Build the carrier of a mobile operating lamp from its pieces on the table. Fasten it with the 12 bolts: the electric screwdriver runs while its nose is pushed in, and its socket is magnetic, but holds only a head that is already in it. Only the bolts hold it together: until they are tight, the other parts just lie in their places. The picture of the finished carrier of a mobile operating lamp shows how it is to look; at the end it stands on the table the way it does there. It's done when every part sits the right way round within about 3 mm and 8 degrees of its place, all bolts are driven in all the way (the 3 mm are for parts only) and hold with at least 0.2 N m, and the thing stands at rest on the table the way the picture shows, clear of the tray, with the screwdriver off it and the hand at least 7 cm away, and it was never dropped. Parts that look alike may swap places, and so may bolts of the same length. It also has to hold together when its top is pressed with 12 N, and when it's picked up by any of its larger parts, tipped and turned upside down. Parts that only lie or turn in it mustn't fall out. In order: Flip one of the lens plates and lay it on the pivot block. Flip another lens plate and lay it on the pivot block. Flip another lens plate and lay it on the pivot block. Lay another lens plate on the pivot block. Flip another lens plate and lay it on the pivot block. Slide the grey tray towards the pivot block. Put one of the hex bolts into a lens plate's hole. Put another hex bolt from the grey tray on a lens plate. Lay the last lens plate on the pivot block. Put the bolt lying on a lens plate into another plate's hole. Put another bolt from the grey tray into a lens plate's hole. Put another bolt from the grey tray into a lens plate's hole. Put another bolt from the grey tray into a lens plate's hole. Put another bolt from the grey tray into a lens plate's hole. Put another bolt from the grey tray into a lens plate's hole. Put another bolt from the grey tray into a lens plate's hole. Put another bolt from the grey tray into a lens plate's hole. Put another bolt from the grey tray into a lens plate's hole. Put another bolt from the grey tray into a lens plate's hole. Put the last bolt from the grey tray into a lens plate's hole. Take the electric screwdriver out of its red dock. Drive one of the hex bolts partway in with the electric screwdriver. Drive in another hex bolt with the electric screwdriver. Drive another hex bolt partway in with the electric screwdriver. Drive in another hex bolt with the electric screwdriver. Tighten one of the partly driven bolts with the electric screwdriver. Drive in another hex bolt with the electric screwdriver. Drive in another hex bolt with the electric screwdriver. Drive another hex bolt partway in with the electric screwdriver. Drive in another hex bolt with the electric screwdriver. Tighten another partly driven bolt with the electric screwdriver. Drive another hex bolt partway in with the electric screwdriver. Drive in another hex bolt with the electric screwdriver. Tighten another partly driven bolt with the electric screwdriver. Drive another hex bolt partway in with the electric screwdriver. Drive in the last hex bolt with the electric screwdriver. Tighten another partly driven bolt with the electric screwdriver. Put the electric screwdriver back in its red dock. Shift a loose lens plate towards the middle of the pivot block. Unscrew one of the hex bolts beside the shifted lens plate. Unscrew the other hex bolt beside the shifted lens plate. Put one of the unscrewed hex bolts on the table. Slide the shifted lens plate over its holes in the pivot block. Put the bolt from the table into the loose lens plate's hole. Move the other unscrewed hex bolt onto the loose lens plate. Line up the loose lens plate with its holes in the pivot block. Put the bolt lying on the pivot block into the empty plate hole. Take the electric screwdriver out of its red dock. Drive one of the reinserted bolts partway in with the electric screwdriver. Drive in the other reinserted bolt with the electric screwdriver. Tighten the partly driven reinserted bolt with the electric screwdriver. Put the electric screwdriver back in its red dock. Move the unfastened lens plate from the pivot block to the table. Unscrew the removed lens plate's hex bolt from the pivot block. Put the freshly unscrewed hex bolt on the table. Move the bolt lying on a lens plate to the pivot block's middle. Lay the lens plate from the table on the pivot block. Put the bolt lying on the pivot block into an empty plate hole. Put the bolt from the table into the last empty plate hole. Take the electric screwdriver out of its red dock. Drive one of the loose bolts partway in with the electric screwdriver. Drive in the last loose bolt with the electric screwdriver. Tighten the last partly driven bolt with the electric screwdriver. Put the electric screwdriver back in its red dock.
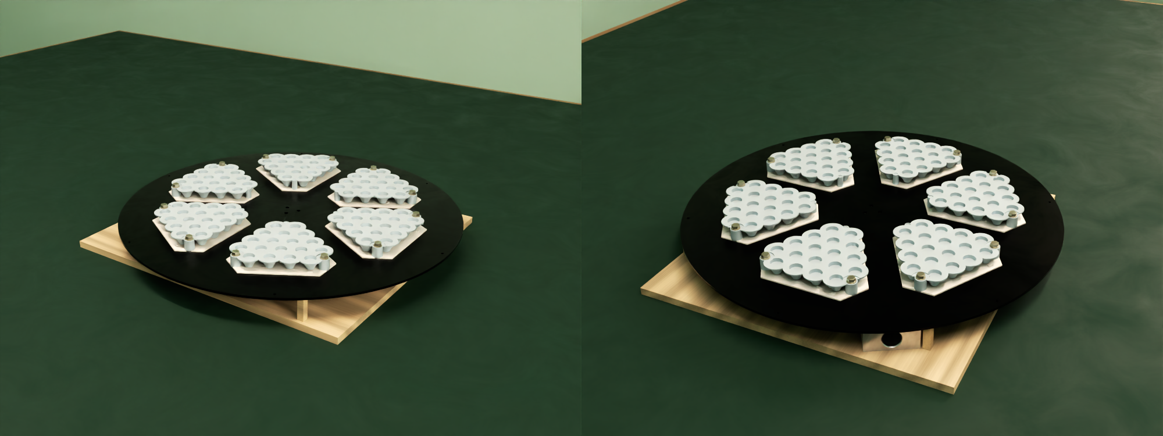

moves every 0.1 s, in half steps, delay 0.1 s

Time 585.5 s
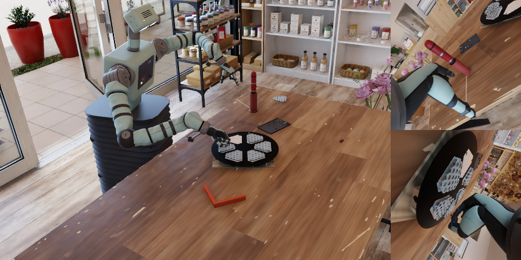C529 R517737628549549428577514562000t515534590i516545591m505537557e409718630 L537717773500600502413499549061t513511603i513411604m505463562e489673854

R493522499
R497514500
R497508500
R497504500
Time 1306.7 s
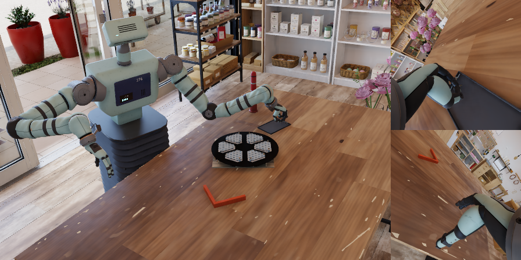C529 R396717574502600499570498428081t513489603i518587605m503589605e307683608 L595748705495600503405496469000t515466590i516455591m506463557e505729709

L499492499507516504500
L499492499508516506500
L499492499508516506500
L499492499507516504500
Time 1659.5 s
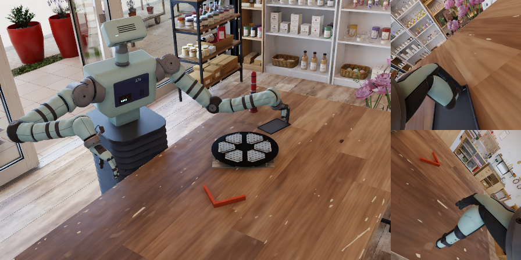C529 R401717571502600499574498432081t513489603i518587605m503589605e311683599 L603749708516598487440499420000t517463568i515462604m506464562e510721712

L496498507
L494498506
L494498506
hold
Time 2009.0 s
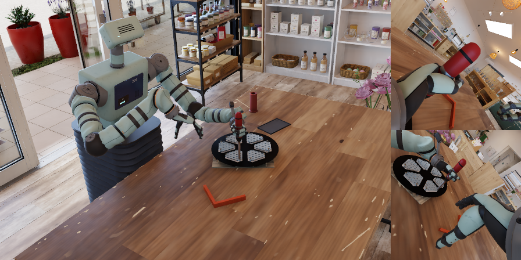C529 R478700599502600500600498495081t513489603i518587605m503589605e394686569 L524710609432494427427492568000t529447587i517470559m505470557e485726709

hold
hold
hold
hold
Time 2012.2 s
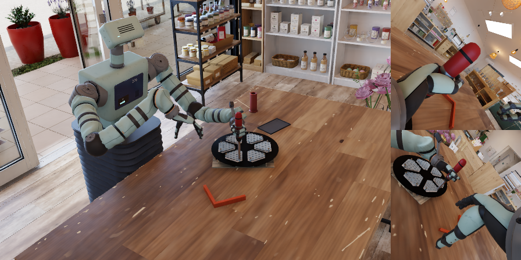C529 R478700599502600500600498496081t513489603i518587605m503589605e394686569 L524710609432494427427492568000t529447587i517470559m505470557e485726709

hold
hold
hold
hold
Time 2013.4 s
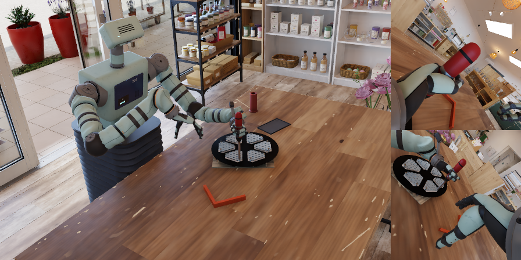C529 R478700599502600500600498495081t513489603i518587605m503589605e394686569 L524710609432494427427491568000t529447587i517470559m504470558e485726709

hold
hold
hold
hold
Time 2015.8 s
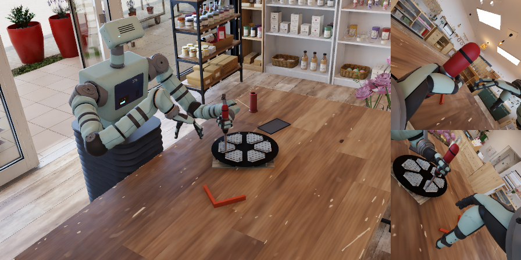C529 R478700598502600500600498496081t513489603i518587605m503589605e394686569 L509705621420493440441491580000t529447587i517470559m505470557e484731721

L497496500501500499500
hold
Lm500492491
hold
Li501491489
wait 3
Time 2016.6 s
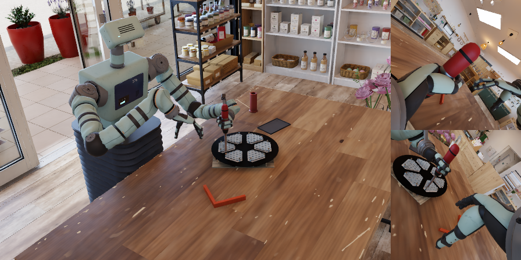C529 R478700598502600500600498495081t513489603i518587605m503589605e394686569 L509705621420493440440491580000t530447587i517470559m505470557e484731720

hold
hold
Li502492488
Lt499497498
Lt500498499
hold
hold
hold
hold
Lm501492491
hold
hold
hold
hold
hold
hold
hold
hold
hold
hold
Lm500492491
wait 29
L497498503
hold
L497502503
L497506500500500497500
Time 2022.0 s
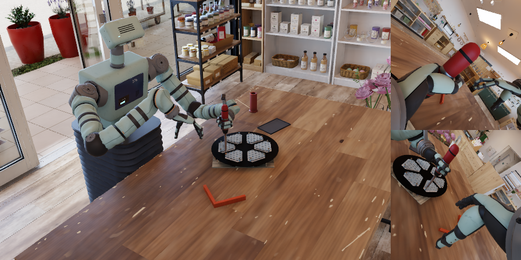C529 R478700598502600500600498495081t513489603i518587605m503589605e394686569 L509705621420493440440491580000t530447587i517470559m505470557e484731721

L497506500
L499504501
L499502504
L497502503
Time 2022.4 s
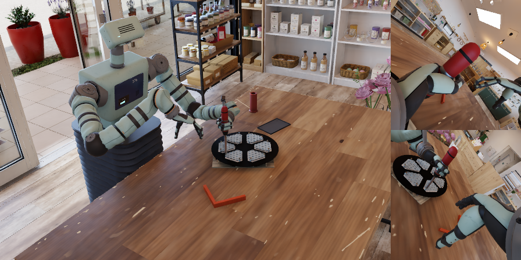C529 R478700598502600500600498495081t513489603i518587605m503589605e394686569 L509707621420494440440492580000t530447587i517470559m505470557e483732721

L499502501
L499502501
L499496501
hold
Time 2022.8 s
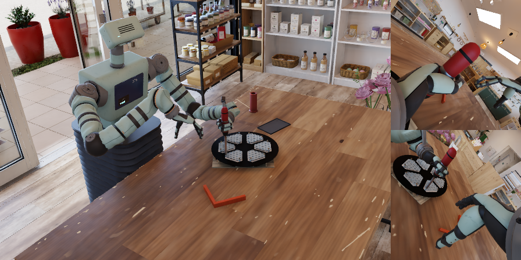C529 R478700599502600500600498495081t513489603i518587605m503589605e394686569 L509708621420494440440492580000t530447587i517470559m505470557e483732721

hold
hold
hold
hold
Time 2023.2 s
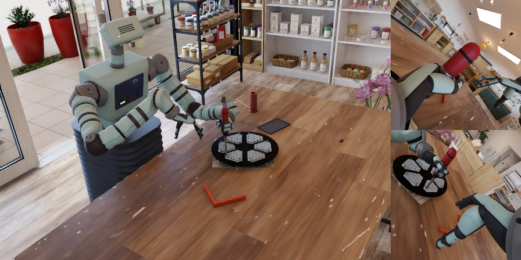C529 R478700598502600500600498496081t513489603i518587605m503589605e394686569 L509708621420494440440492580000t530447587i517470559m505470557e483732721

hold
hold
hold
hold
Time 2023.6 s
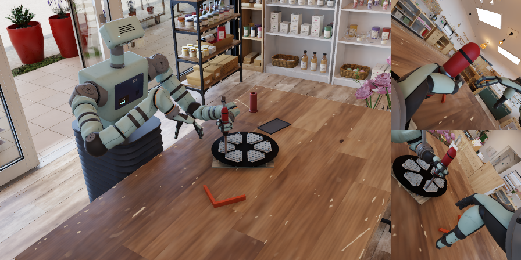C529 R478700598502600500600498496081t513489603i518587605m503589605e394686569 L509708621420494440440492580000t530447587i517470559m505470557e483732721

hold
hold
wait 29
L499496501500500500500
L496498501
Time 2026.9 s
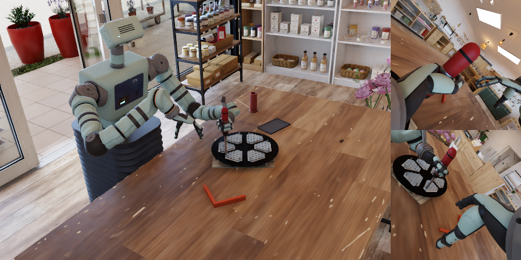C529 R478700598502600500600498495081t513489603i518587605m503589605e394686569 L509708621420494440440492580000t530447587i517470559m505470557e483732720

L496500501
L497504503500500500500
L499506501
L500508500499500501500
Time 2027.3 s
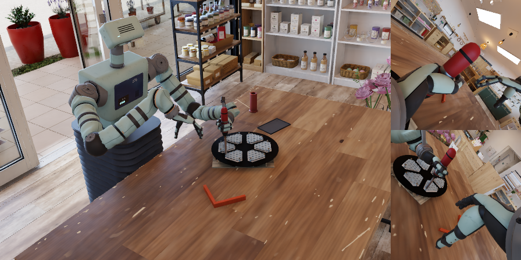C529 R478700599502600500600498495081t513489603i518587605m503589605e394686569 L509708621420494440440492580000t530447587i517470559m505470557e482732721

L500508500
L499506501500500503500
hold
Li501492487
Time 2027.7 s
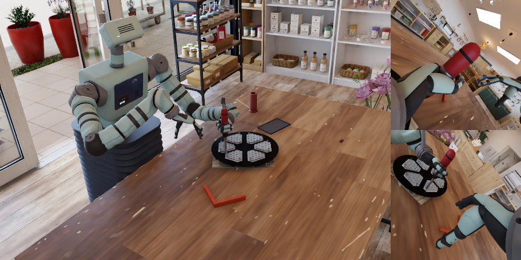C529 R478700599502600500600498495081t513489603i518587605m503589605e394687569 L509709621420494440440492580000t530447587i517470559m505470557e482732720

hold
hold
hold
L499504501
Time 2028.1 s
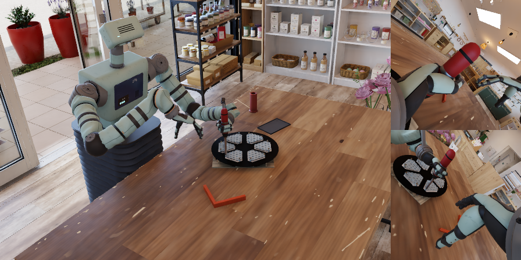C529 R478700599502600500600498496081t513489603i518587605m503589605e394687569 L509709621420494440440492580000t530447587i516470559m505470557e482732720

hold
Li502492488
hold
L501504501
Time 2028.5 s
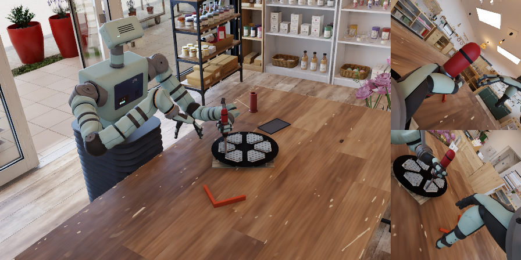C529 R478700599502600500600498495081t513489603i518587605m503589605e394687569 L509710621420494440440492580000t530447587i517470559m505470557e482732720

hold
L499504501
Lm500491492
hold
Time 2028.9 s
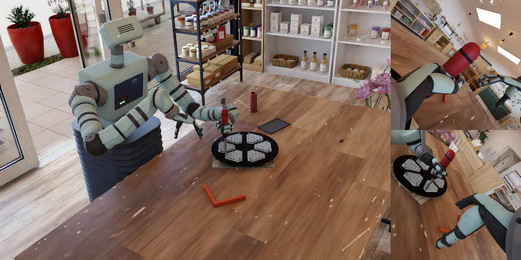C529 R478700599502600500600498495081t513489603i518587605m503589605e394686569 L509710621420494440440492580000t530447587i517470559m505470557e482732720

hold
hold
hold
L499504501
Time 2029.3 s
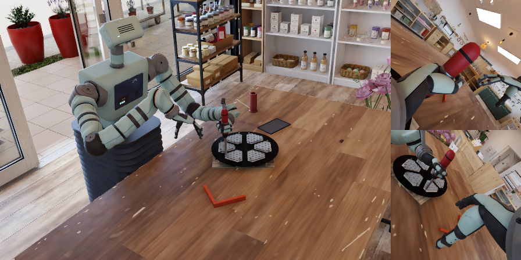C529 R478700599502600500600498496081t513489603i518587605m503589605e394686569 L509710621420494440440492580000t530447587i517470559m505470558e482732720

hold
hold
hold
Lm500492491
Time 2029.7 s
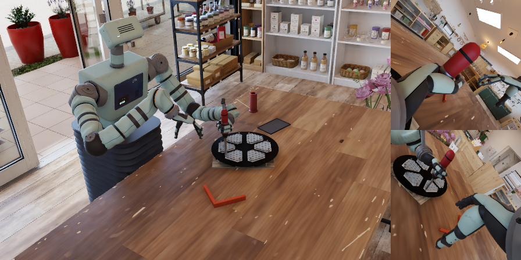C529 R478700599502600500600498495081t513489603i518587605m503589605e394686569 L509710621420494440440492580000t530447587i517470559m505470558e482732720

L499504501i501491488
hold
L499504501
hold
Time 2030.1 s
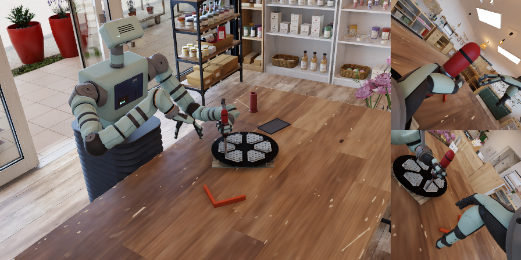C529 R478700599502600500600498495081t513489603i518587605m503589605e394686569 L509710621420494440440492580000t530447587i516470559m504470557e482732720

L500504503
L500506503
hold
hold
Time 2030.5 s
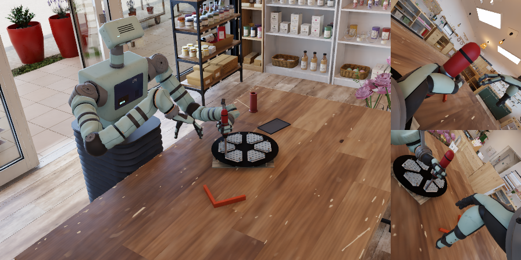C529 R478700599502600500600498495081t513489603i518587605m503589605e394686569 L509711621420494440440492580000t530447587i516470559m504470557e482732721

L500504500t498497498
L499504499
hold
L499502501t499498499m501492491
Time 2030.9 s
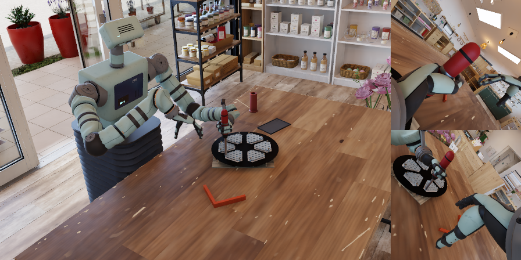C529 R478700599502600500600498495081t513489603i518587605m503589605e394687569 L509711621420494440440492580000t529447586i516470559m504470557e482732720

hold
Li502491489
hold
hold
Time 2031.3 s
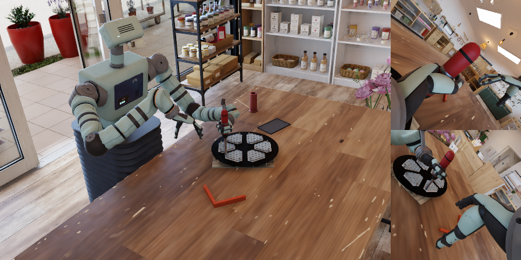C529 R478700599502600500600498496081t513489603i518587605m503589605e394686569 L509711621420494440440492580000t529447586i517470559m505470557e482732720

hold
hold
hold
hold
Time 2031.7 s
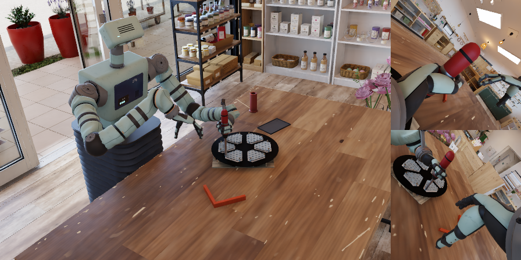C529 R478700599502600500600498496081t513489603i518587605m503589605e394686569 L509711621420494440440492580000t529447586i517470559m505470558e482732720

Li501492488m500492491
hold
hold
hold
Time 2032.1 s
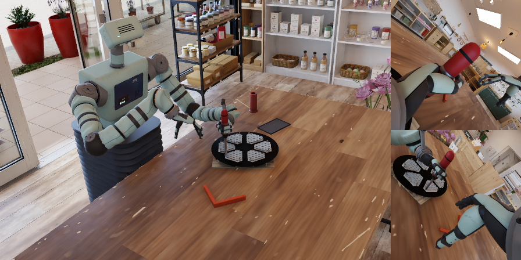C529 R478700599502600500600498495081t513489603i518587605m503589605e394686569 L509711621420494440440492580000t529447586i516470559m505470558e482732720

Lm500492491
hold
hold
hold
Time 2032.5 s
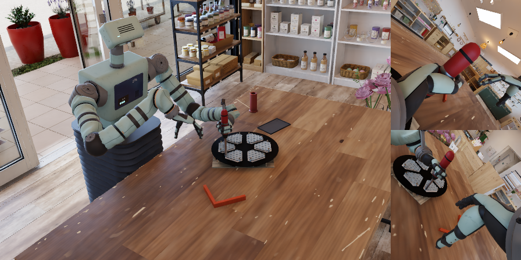C529 R478700599502600500600498495081t513489603i518587605m503589605e394686569 L509711621420494440440492580000t529447586i516470559m505470558e482732720

hold
Li502492487
hold
hold
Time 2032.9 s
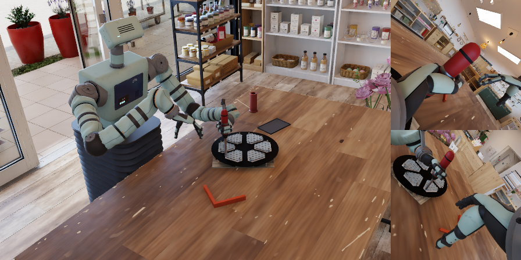C529 R478700599502600500600498495081t513489603i518587605m503589605e394686569 L509711621420494440440492580000t529447586i517470559m505470558e482732720

hold
hold
hold
Lm500492490
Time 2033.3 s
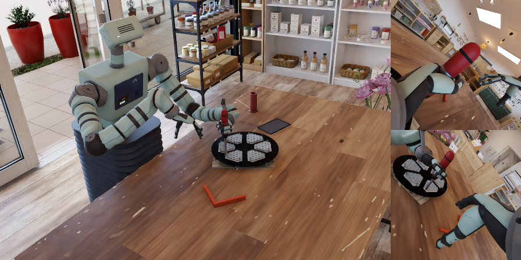C529 R478700599502600500600498496081t513489603i518587605m503589605e394686569 L509711621420494440440492580000t529447586i517470559m505470558e482732720

hold
hold
hold
hold
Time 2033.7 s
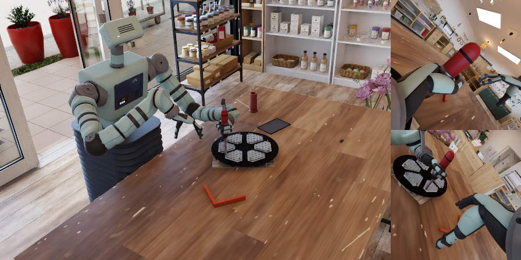C529 R478700599502600500600498495081t513489603i518587605m503589605e394686569 L509711621420494440440492580000t529447586i517470559m504470557e482732720

Lm500492491
hold
hold
hold
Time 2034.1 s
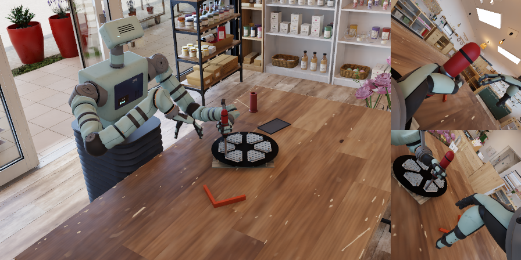C529 R478700599502600500600498495081t513489603i518587605m503589605e394686569 L509711621420494440441492580000t529447586i517470559m504470557e482732720

hold
Li501492488
hold
hold
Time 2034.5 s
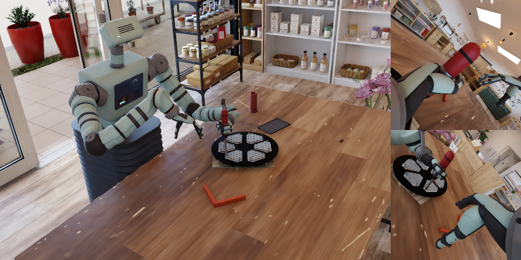C529 R478700599502600500600498495081t513489603i518587605m503589605e394686569 L509711621420494440441492580000t529447586i516470559m504470557e482732720

hold
hold
hold
hold
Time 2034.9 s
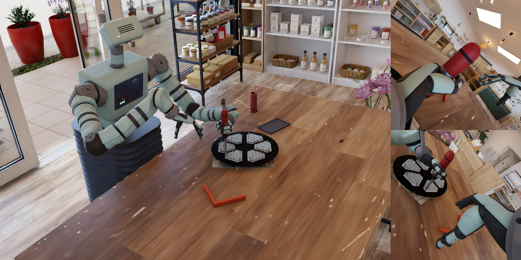C529 R478700599502600500600498495081t513489603i518587605m503589605e394686569 L509711621420494440441492580000t529447586i516470559m504470557e482732720

hold
L499502501
hold
hold
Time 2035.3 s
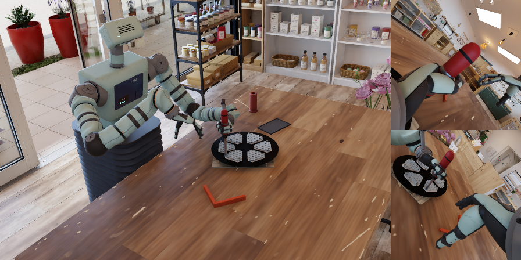C529 R478700599502600500600498495081t513489603i518587605m503589605e394686569 L509711621420494440440492580000t529447586i516470559m504470557e482732720

Li502492488
hold
hold
hold
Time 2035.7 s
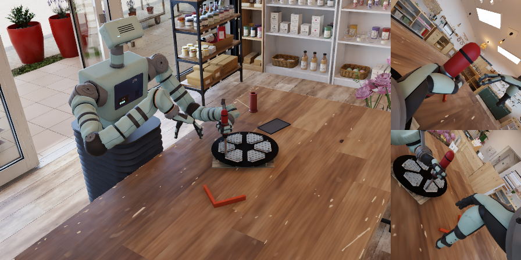C529 R478700599502600500600498495081t513489603i518587605m503589605e394686569 L509711621420494440440492580000t529447586i517470559m504470557e482732720

hold
hold
hold
hold
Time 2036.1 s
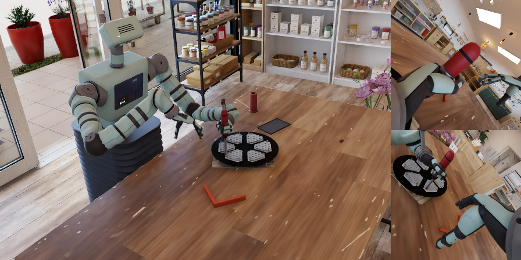C529 R478700599502600500600498495081t513489603i518587605m503589605e394686569 L509711621420494440440492580000t529447586i517470559m504470557e482732720

Lm501492492
hold
hold
hold
